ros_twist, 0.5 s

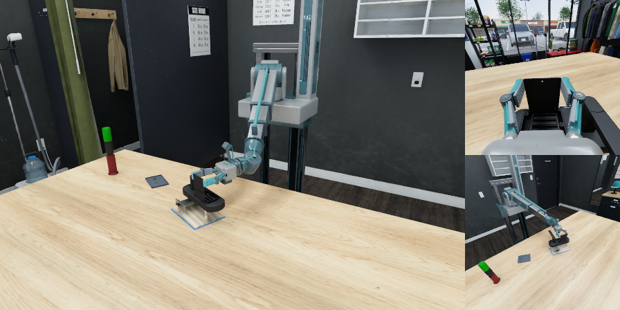R 804 114 914, 94 -35 -1, -35 -94 0, 66. Base. Camera 1584 741 1378, -79 -50 -35, -53 85 -2

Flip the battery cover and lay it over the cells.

twist: {linear: {x: -0.011, y: -0.010, z: 0.045}, angular: {x: 0.78, y: 0.36, z: -0.12}}
gripper: {position: 0.056}
cmd_vel: {linear: {x: 0.000, y: 0.000}, angular: {z: 0.000}}
